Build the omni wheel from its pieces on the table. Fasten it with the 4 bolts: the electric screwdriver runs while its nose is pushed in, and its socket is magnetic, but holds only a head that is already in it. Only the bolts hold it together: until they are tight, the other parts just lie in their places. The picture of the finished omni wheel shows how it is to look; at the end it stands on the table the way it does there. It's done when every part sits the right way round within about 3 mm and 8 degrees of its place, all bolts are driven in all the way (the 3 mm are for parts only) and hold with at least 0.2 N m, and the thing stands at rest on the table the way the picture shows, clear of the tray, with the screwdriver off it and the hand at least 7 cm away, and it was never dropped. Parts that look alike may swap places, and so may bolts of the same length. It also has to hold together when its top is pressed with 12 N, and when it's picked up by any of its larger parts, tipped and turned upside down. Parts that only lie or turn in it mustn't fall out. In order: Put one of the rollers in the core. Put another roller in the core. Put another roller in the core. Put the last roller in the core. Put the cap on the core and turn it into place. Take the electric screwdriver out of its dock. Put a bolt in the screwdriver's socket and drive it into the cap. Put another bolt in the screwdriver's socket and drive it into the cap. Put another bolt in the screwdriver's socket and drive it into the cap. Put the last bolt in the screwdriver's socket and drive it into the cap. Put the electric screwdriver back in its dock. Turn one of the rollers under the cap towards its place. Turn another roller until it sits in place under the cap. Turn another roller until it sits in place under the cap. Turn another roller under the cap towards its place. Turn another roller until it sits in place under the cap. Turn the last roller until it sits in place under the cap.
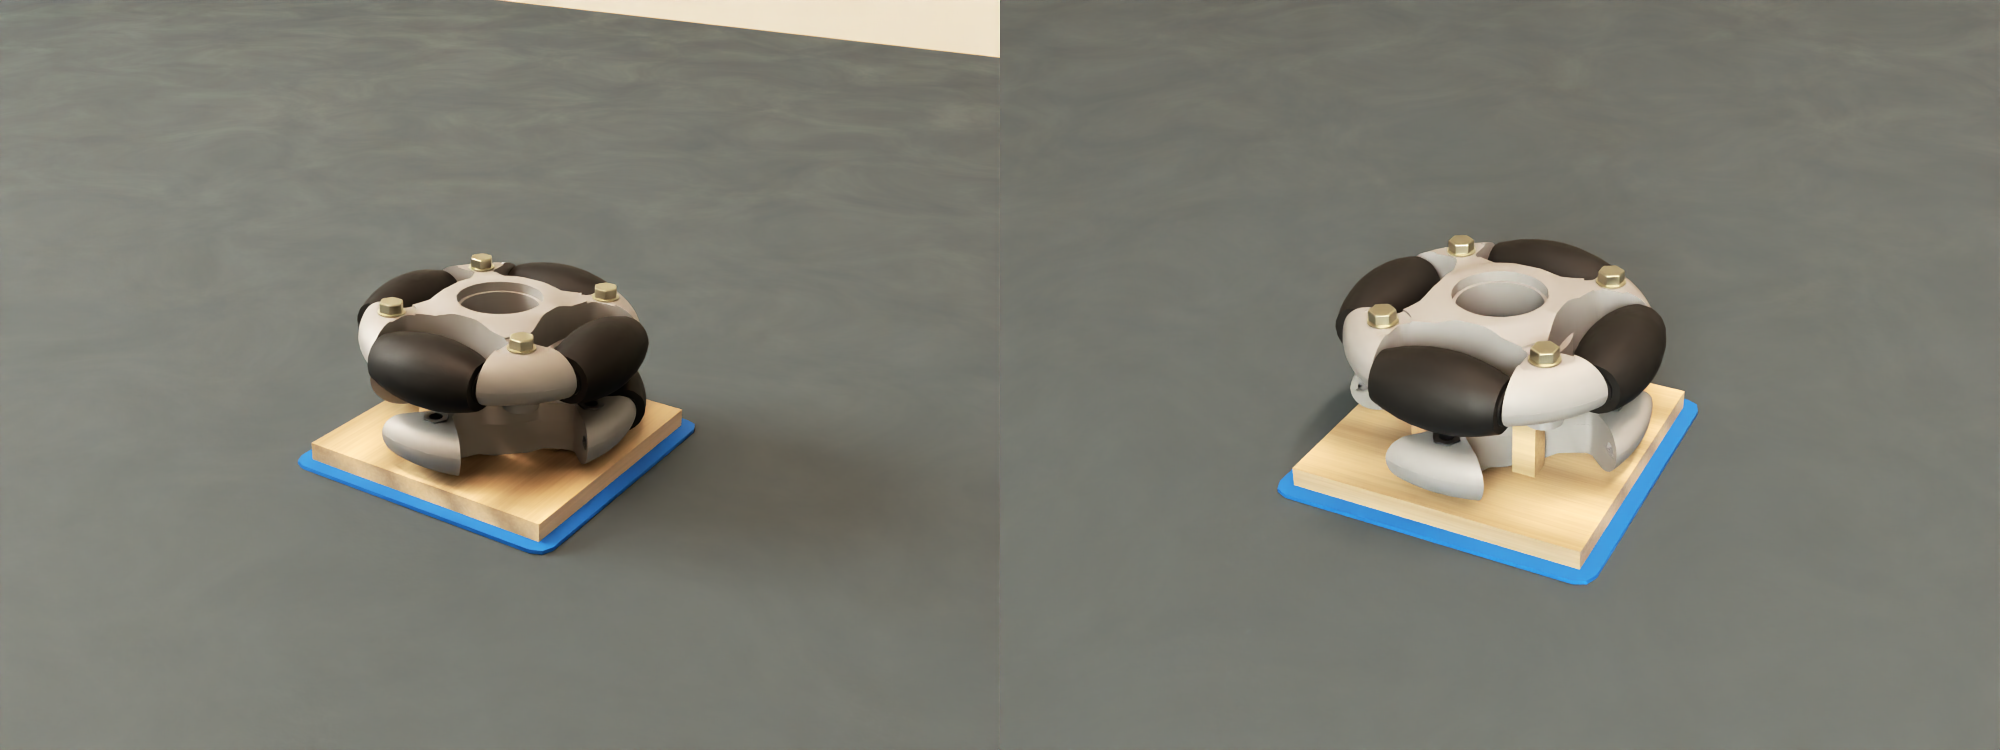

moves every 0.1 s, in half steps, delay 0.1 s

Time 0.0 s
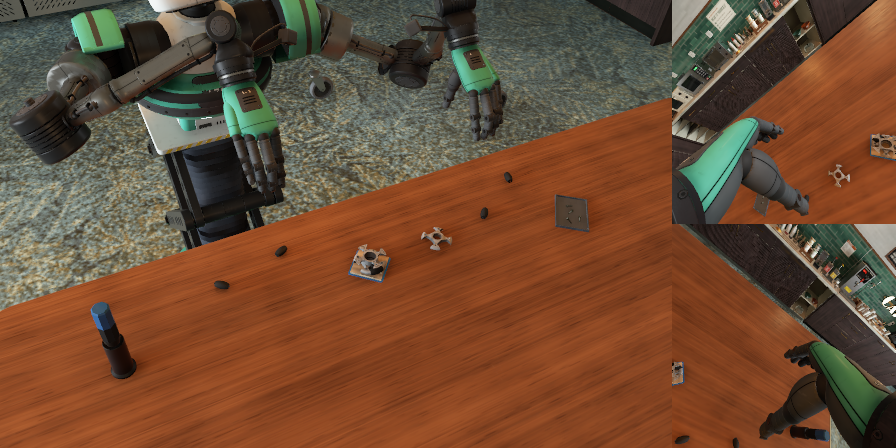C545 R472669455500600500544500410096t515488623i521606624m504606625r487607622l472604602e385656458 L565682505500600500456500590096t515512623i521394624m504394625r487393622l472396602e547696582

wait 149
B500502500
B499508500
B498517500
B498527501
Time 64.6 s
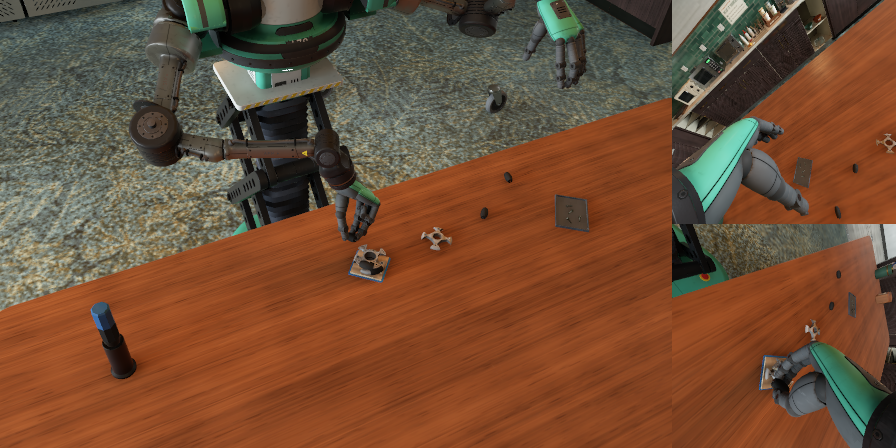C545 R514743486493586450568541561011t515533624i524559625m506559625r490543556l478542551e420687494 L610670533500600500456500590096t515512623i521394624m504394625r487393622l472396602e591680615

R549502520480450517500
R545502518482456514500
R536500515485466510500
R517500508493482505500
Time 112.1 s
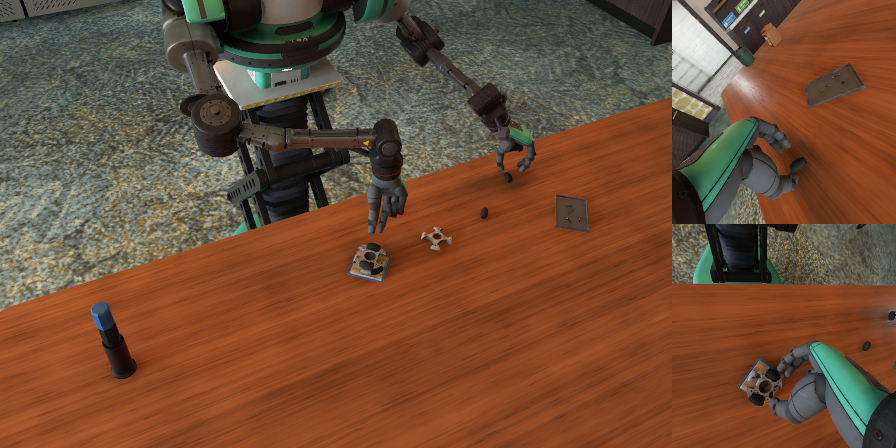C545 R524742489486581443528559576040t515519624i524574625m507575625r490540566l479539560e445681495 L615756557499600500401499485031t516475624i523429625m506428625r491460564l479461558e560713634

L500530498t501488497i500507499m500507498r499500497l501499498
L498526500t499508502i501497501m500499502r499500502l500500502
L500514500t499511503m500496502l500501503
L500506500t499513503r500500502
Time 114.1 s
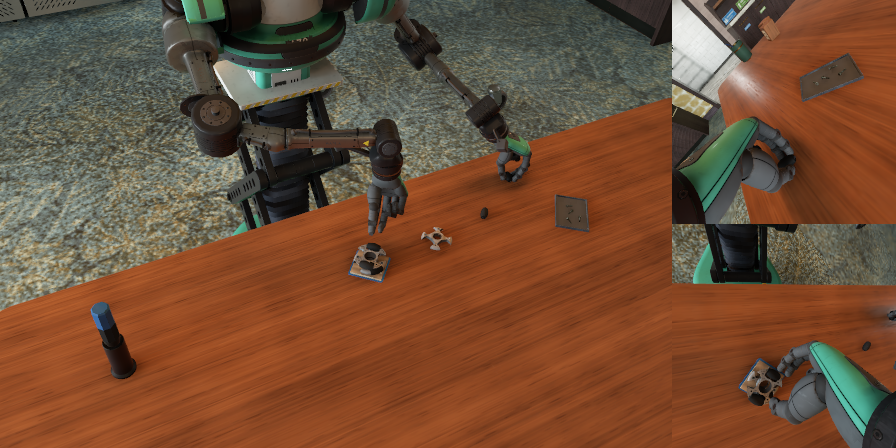C545 R524742489486581443528559576040t515519624i524574625m507575625r490540566l479539560e445681495 L615761557500600500401499485011t515467624i523441626m506440625r490460562l479461556e559714633

Lm500506498r500500497
Lr500499497l500500498
Ll500500498
Li498508497r500499497l500500498
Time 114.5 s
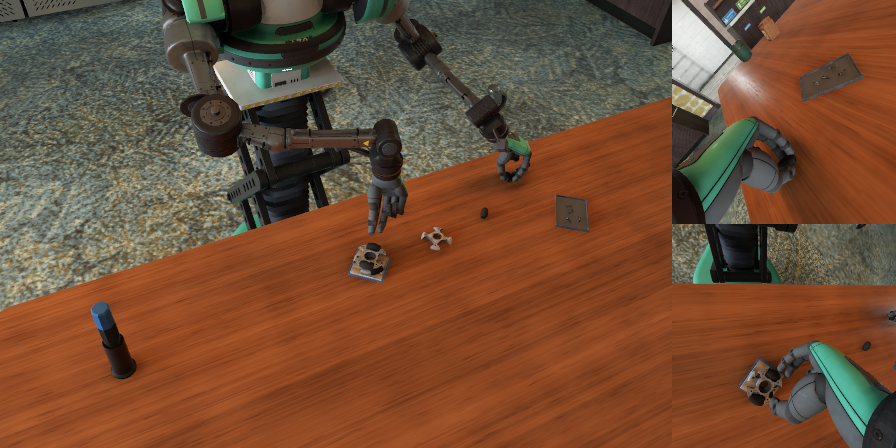C545 R524742489486581443528559576040t515519624i524574625m507575625r490540566l479539560e445681495 L615761557499600500401499485011t515467624i524442626m506440625r490459559l479461553e559714633

Ll500499498
Lr500499498
Lt503485495
Lr500499499l500499499
Lr499499499
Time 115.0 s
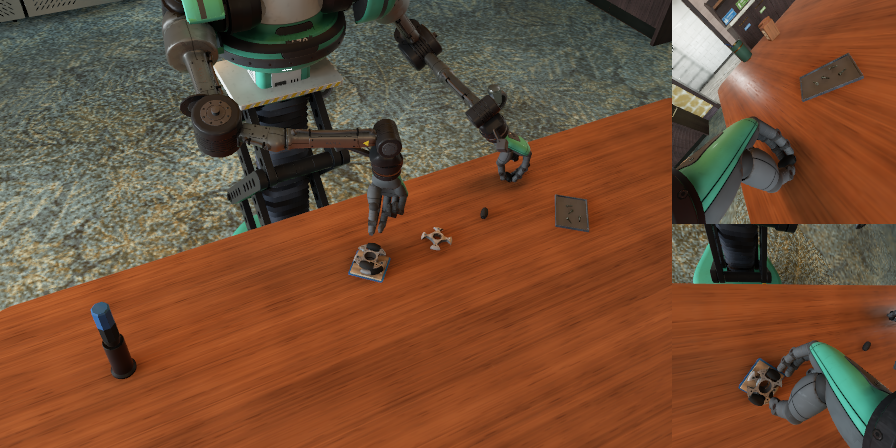C545 R524742489486581443528559576040t515519624i524574625m507575625r490540566l479539560e445681495 L615761557499600500401499485011t515467624i524441625m506440625r490458557l478459551e559714633

hold
Lr500499499l500499500
hold
R498494500 L500492500r500499500
R494482499500504500500 L500476502
R485474492501512496500 L502454502
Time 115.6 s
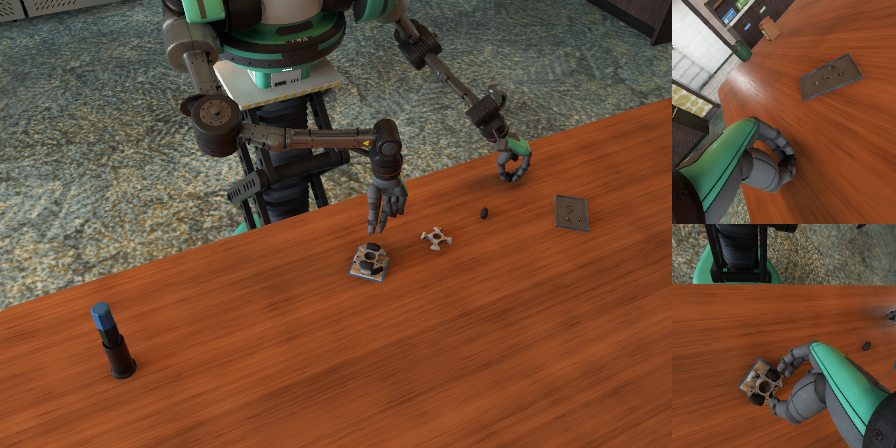C545 R524741489485581443528559576040t515519624i524574625m507575625r490540566l479539560e445681495 L615760557499600500401499485011t515467624i524441625m506440625r490457556l478458551e559714634

R467480482504530487500 L502430500e520486499
R450490472506546483500 L491420491500500502500
R441494467508554481500 L470428472499504506500
R441494465508554481500 L450450454496510513500
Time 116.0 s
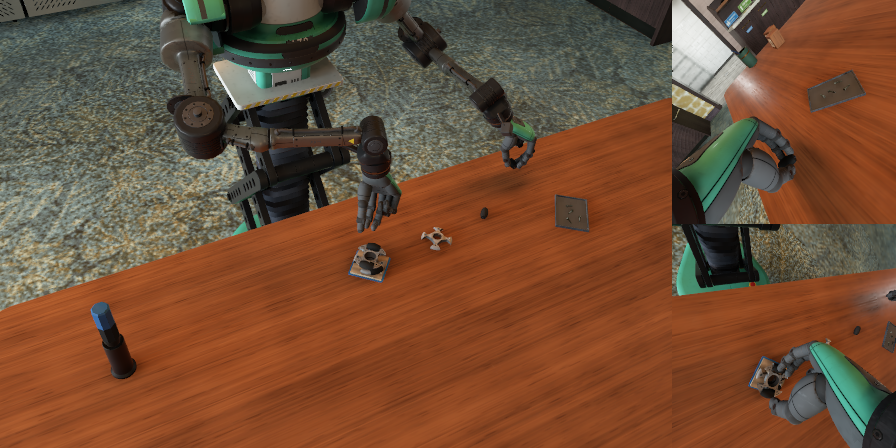C545 R516738485480584450551553568040t515519624i524574625m507575625r490540566l479539560e431682492 L614746555499600499401499485011t515467624i524441625m506440625r490457556l478458551e563712632

R439496466508552481500 L436478442496512515500
R441496465506552481500 L431496436496512515500
R441496465506554481500 L429502435494512517500e496516454
R439496468506552481500 L429500437494514517500
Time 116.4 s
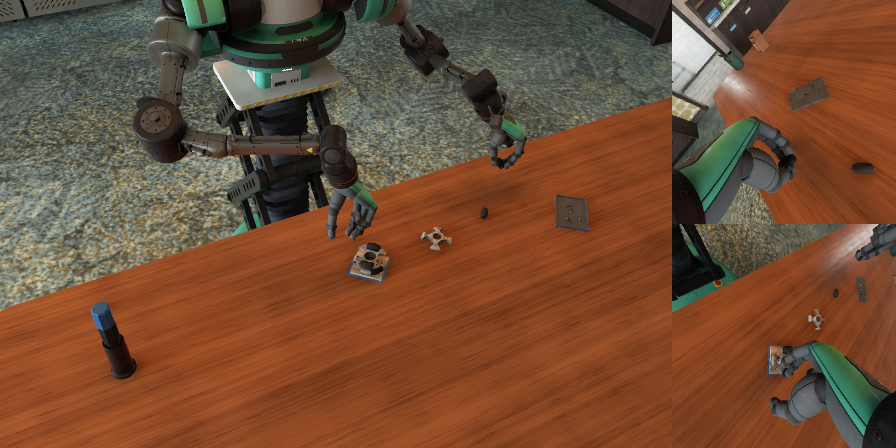C545 R504737478475590463581540543040t515519624i524574625m507575625r490540566l479539560e413684493 L600741543488599497401488494011t515467624i524441625m506440625r490457556l478458551e563715622

R438496470508552481500e417492517 L431498438494514517500
R437494468508552481500 L433498436494512517500
R437494468508552481500 L433502436494512517500
R437494468506552481500 L431504438494514517500
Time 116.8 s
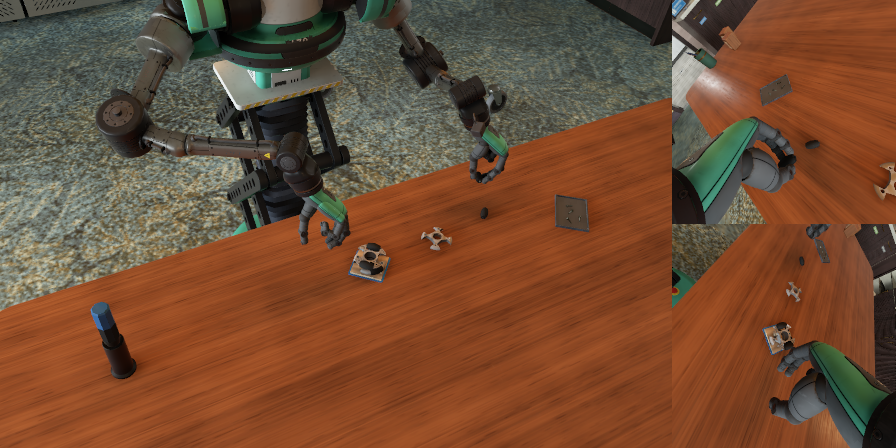C545 R491736472477595478596526510040t515519624i524574625m507575625r490540566l479539560e395682497 L585741529476597494403476504011t515467624i524441625m506440625r490457556l478458551e560718611

R439494466506552481500 L431502436494514515500
R437494466508552481500 L431502436494512515500
R437496466508554481500 L431504436494512517500
R437496466506552481500 L429504437494514517500
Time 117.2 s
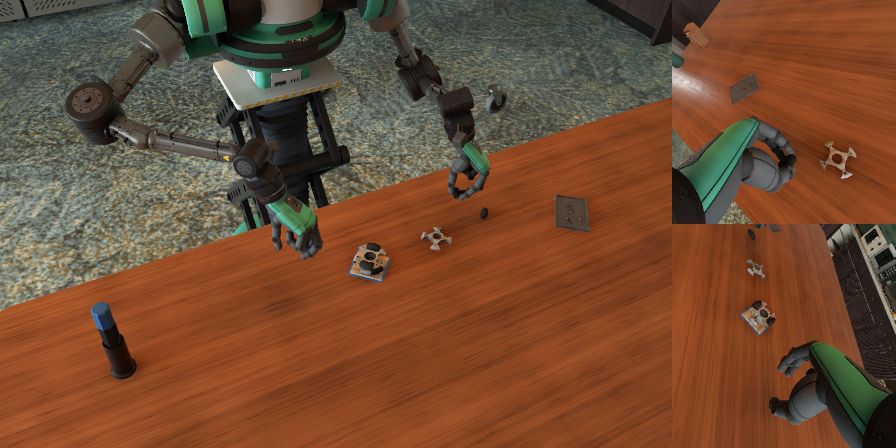C545 R478735465485598490596512473040t515519624i524574625m507575625r490540566l479539560e381678504 L570742515465593494407466514011t515467624i524441625m506440625r490457556l478458551e555720600

R437496466506552481500 L431502434494514515500
R439496468506550483500 L431500434494512515500e479498450
R448496473506544485500 L431502434494512515500
R463498481504532487500 L433502434494512515500e484494454
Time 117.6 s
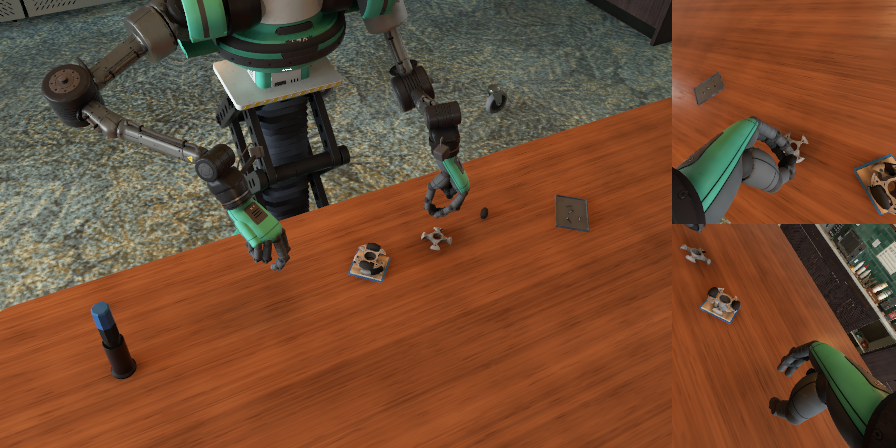C545 R465734458496600499580503440040t515519624i524574625m507575625r490540566l479539560e371672511 L555742501454588494413456524011t515467624i524441625m506440625r490457556l478458551e550720589

R483500492 L431500434494512517500e496486454
R496500499 L431500436492512517500e508478457
L431502436492512515500e517472457
R500500500 L438504444494512515500e511474460
